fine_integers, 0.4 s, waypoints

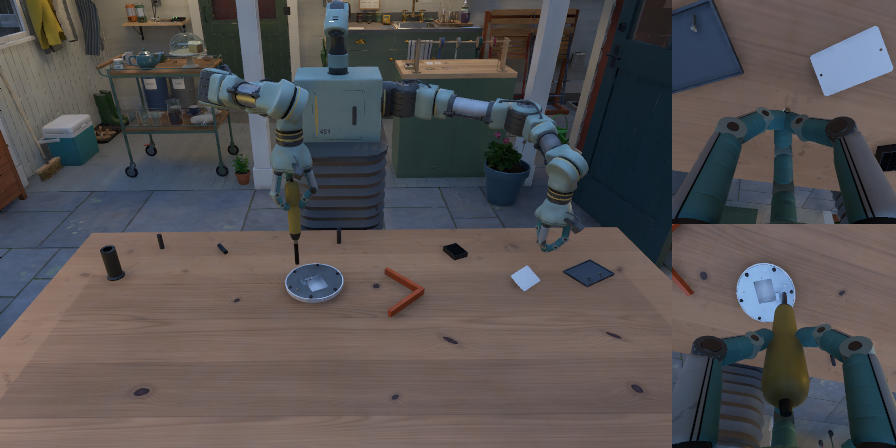R 579 -105 1039, -2 -1 -100, -26 -97 2, 24, tips 0 -19 145, 18 10 145, -17 9 145. L 477 572 833, 0 0 -100, 68 -73 0, 0, tips 0 5 143, 5 0 143, -5 -4 143. Base. Camera 1535 0 1545, -86 -1 -51, 0 100 -1
57857,-10534,103875,31020,-4054,-277,2365,0,-1925,14498,1831,1047,14469,-1666,940,14512,47714,57210,83321,29241,11433,-79,0,0,506,14277,493,-50,14279,-469,-376,14341,0,0,0

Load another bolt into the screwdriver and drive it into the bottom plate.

57856,-11134,103875,31108,-4094,-65,902,200,882,12888,-1476,-1252,11672,1124,-757,12525,47714,56810,83521,29270,11428,-49,3127,0,-1629,12709,-2398,1396,11583,2460,1399,11553,0,0,0
